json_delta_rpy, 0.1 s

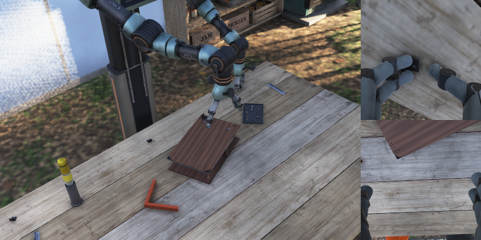R 619 -45 1068, 0 0 -100, 0 100 0, 126, tips 0 -75 146, 12 74 147, -12 74 147. L 242 418 784, 0 0 -100, 54 -84 0, 21, tips 0 19 144, 12 -19 146, -12 -18 146. Base. Camera 1482 -855 2012, -63 45 -63, 63 77 -8

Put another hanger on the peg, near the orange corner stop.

{"left": {"position": {"x": -2.4, "y": 3.7, "z": -1.7}}}
